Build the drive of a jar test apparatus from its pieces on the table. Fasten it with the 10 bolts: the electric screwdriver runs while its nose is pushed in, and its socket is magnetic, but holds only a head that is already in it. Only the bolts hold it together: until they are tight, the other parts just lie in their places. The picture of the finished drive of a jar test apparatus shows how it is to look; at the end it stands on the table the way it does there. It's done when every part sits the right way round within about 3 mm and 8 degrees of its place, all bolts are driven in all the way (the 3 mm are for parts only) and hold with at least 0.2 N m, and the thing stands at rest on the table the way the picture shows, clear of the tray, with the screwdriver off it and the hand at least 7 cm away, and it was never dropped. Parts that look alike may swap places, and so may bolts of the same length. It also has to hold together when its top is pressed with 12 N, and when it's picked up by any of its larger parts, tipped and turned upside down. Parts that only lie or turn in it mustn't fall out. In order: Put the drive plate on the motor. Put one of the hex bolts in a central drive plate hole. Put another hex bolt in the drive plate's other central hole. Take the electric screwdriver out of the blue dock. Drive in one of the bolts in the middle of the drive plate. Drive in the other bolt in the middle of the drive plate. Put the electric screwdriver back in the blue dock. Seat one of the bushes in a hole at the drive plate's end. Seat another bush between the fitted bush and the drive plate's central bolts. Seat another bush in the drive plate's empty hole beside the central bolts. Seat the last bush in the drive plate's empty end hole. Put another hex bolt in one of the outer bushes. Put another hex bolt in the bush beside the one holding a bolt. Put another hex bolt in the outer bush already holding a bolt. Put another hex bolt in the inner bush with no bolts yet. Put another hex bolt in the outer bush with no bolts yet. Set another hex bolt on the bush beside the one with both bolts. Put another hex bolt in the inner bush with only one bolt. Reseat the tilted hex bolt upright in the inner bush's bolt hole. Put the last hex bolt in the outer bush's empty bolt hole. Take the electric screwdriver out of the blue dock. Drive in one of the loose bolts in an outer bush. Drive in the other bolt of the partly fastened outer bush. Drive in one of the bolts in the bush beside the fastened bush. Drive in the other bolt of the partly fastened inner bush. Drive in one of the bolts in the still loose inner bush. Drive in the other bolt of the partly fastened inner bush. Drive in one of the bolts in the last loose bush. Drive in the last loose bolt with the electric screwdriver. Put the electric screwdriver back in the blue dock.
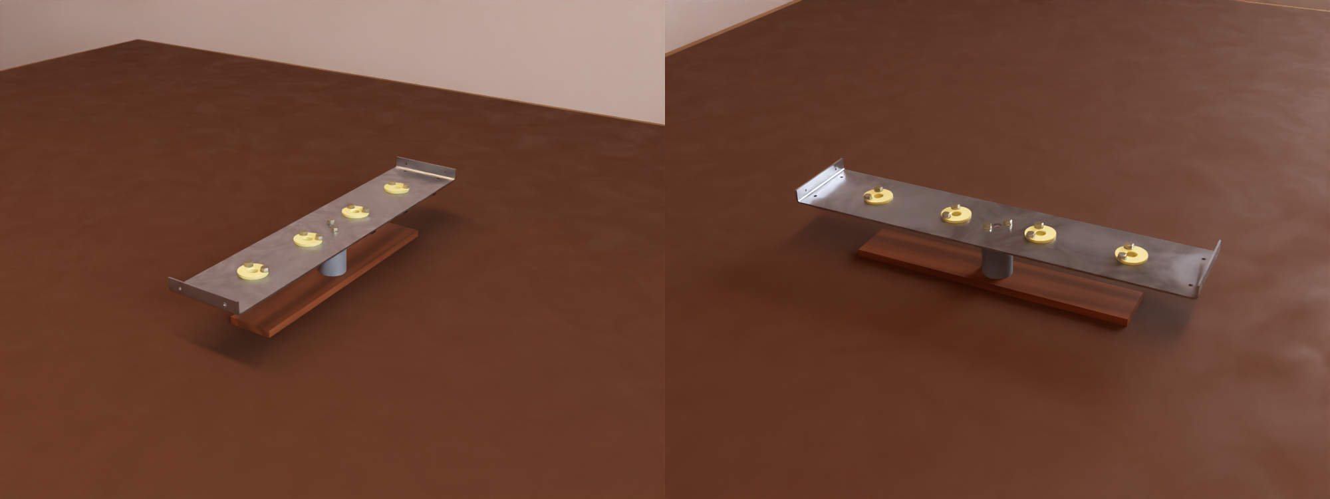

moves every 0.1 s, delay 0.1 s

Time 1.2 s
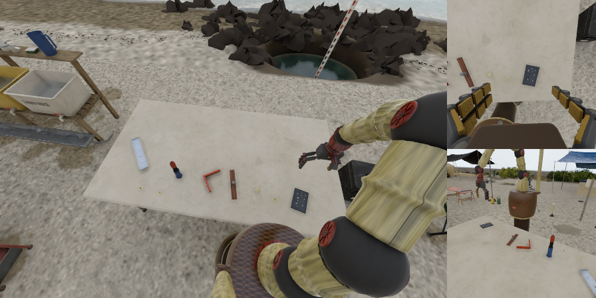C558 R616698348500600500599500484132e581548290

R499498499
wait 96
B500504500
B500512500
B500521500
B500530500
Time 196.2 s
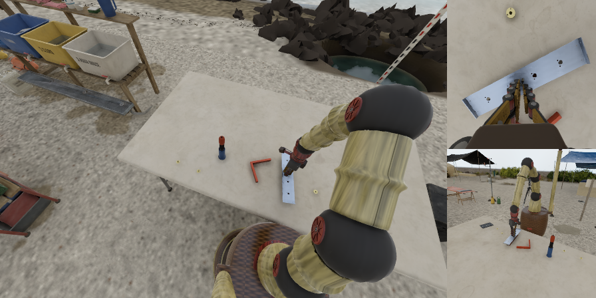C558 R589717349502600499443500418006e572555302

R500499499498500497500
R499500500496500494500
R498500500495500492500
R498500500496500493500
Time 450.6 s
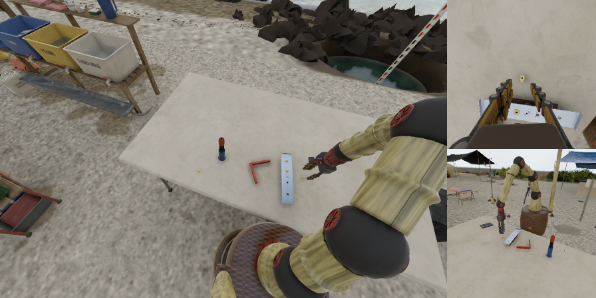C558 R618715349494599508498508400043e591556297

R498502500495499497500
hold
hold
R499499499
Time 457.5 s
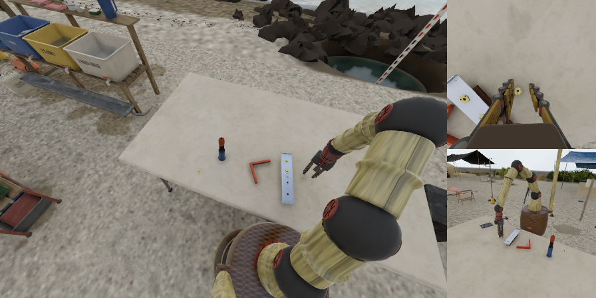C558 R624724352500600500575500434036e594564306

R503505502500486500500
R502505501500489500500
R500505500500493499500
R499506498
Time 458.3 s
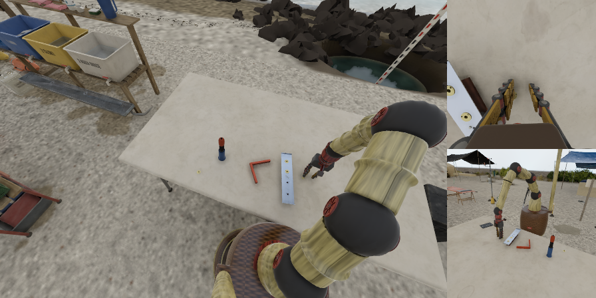C558 R625730351500600499589500454035e596568308

R496499493
R496498494
R497494495
R496490497
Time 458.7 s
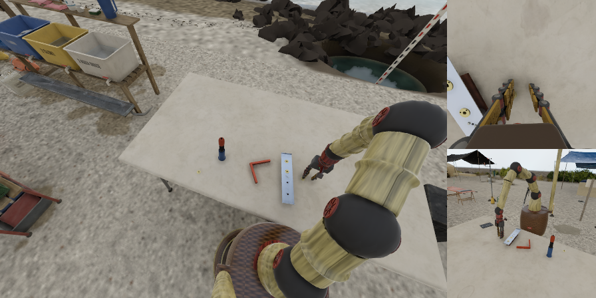C558 R624730349500600499589500453036e596568307

R490490497
R484493497
R482495497500499500500
R484496497
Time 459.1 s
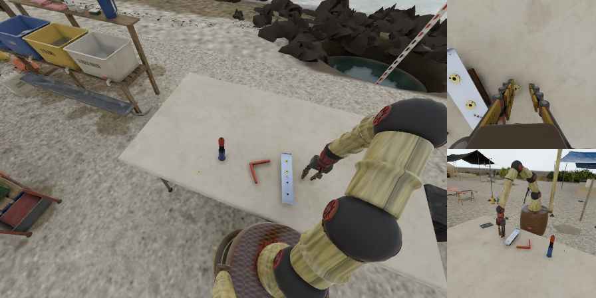C558 R620727348500600500589500454035e593565306

R490498497
hold
hold
hold
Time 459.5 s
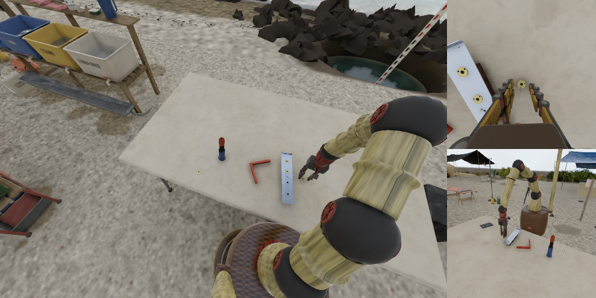C558 R616726347500600500589499454035e591563305

R499498499
hold
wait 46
R499499499500501500500
R499499499500504500500
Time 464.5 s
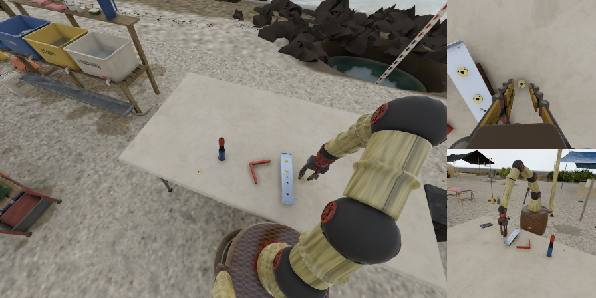C558 R616726347500600500589500454036e591563305

R499500499500508500500
R500502500500511500500
R500503500500514500500
R500503499500515500500
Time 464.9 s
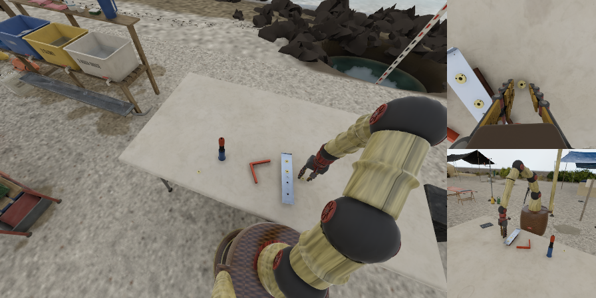C558 R616727347500600499582500443035e591564306

R499503499500514500500
R499503499500511500500
R499504499500508500500
R499505499
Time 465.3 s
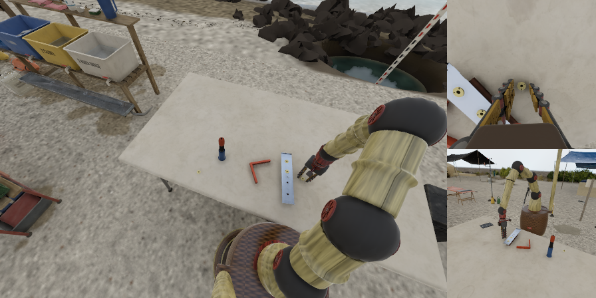C558 R616729347500600499570500429036e592566307

R499505499
R500503500
hold
hold
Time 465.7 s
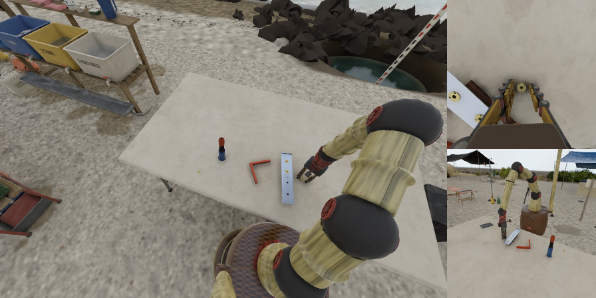C558 R616732347499600499569500427035e593567308

R499498499501501500482
hold
R499498499500500500500
hold
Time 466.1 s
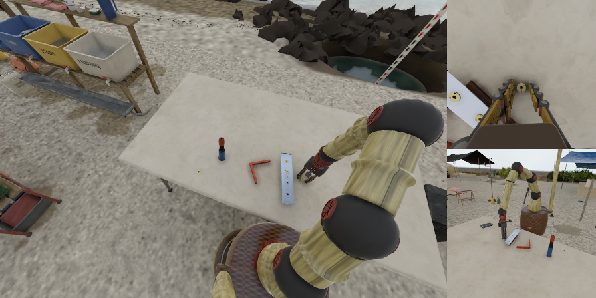C558 R617732347499600500568500427035e593567308

hold
hold
hold
hold
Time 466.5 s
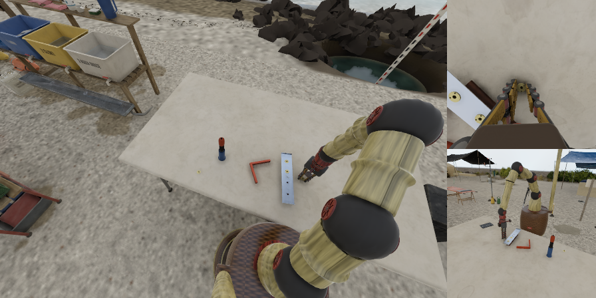C558 R616732347499600499568500427021e593567308

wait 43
R499491500
R499482500500499500500
R498473499500495500500
R496471496499491500500
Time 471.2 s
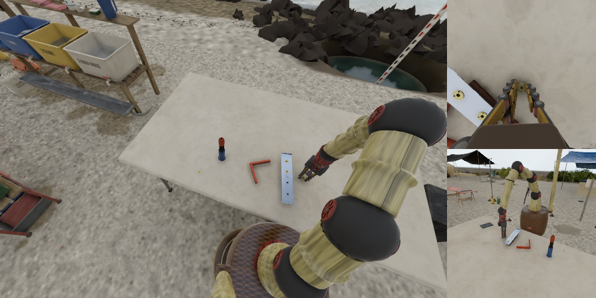C558 R616728348499600500569500427021e592565306

R495476497499487500500
R493483498499483500500
R493489499499482500500
R493492498499482500500
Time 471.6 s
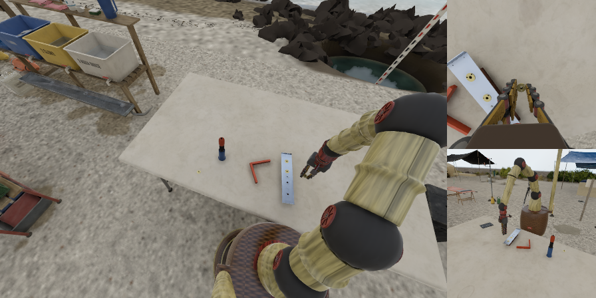C558 R615719347500600499581499441021e588558302

R493494497499481500500
R493496496499481500500
R492497496499482500500
R492497497499482500500
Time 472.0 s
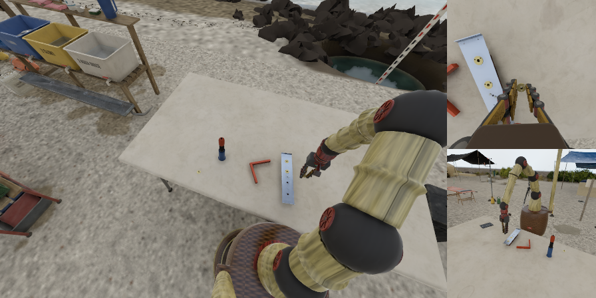C558 R612717346500600497594499466021e586556301

R493497498499482500500
R494497498499482500500
R494497498499482501500
R493497497499482501500
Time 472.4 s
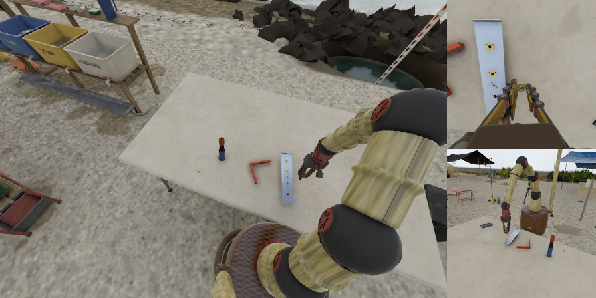C558 R609716344501600496600498492021e584556301

R493497497499482500500
R493497497498481500500
R493497497498481501500
R493498497499482501500
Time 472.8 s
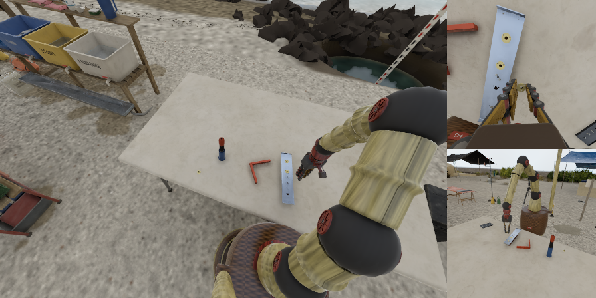C558 R607715343502600494598499520021e582555301

R493498497499482501500
R493497497499482501500
R493497497499482501500
R493497497499482501500
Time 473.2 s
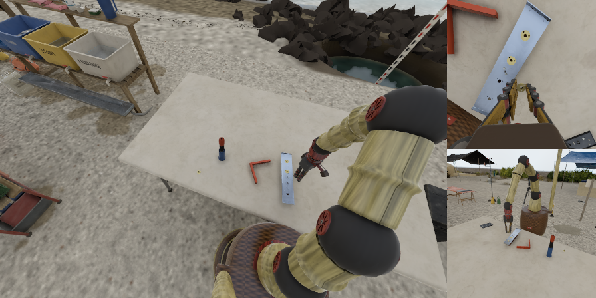C558 R604715342503600493589501545021e580554301

R494497497498482501500
R494496497498482501500
R493497497498482501500
R493497497499482501500
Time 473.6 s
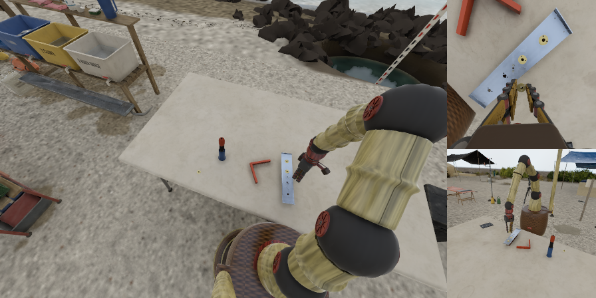C558 R602714341503600491574503568021e578553301

R493497497499482501500
R493497497499482502500
R493497497498481502500
R493497497498481502500
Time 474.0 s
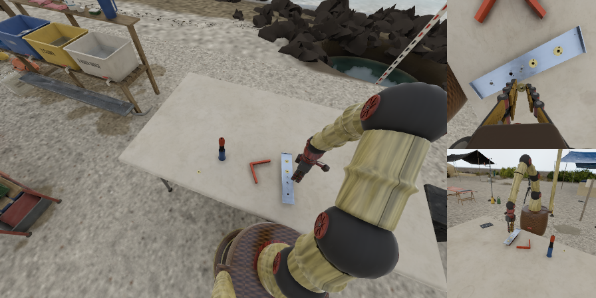C558 R599714340504599491553506585021e577552300

R493498497498482501500
R493498497499482501500
R494497497499482502500
R494496497498482502500
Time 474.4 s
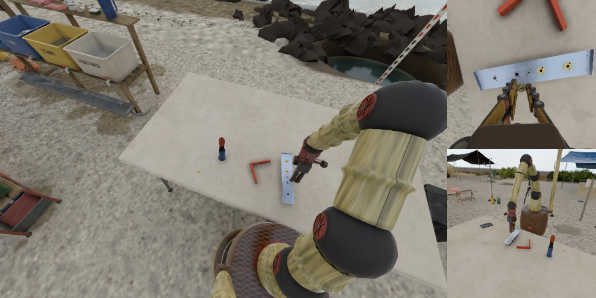C558 R596713339505599489527509596021e574552300

R494497498498482502500
R494497498498482502500
R494498497498482502500
R493499497498482502500
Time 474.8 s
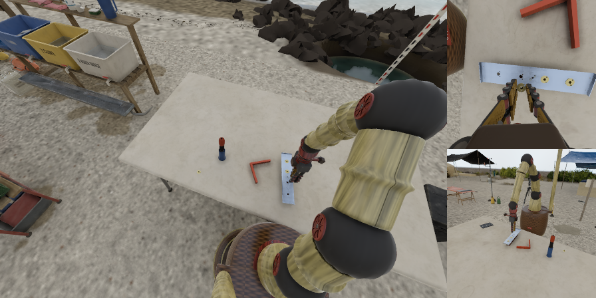C558 R594712339505599488500512599021e573551301

R493502497498482502500
R494504497499483502500
R495508497499487502500
R496510497499491501500
